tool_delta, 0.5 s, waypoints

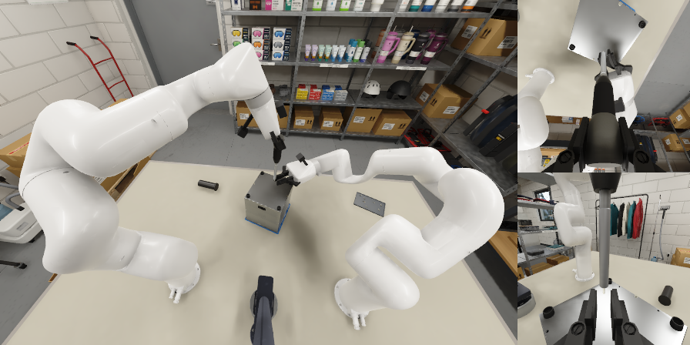R 94 556 484, -92 3 -40, -40 0 92, 16. L 67 347 473, 42 91 1, -3 0 100, 34. Camera 1568, 0 73 68, 100 0 0

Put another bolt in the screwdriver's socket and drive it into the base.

R499495391496487538493 L575498494500500500486
